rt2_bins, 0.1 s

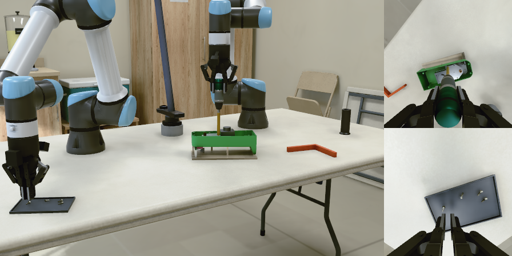R 546 -728 48, 0 0 -100, 72 70 0, 9. L 416 -29 263, -1 0 -100, -71 -71 0, 33. Camera 1699 -909 452, -84 50 -21, 51 86 0

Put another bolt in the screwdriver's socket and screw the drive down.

0 127 127 128 128 128 117 226 128 128 127 128 128 128 185
